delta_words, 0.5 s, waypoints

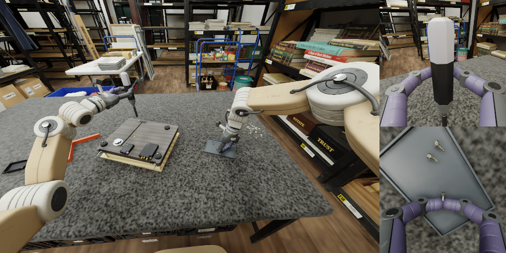R 174 494 413, -4 100 8, 81 -1 58, 0, tips 0 -7 130, 0 7 131. L -295 244 575, 36 2 93, 93 -1 -36, 25, tips 0 21 145, 0 -21 146. Base. Head -4 39. Camera 1256, 0 63 77, 100 0 0

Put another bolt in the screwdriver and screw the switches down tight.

R left 1 down 1 open 5t500496500i500504500 L up 1 close 15t500470485i500544475 B500500500 E499500
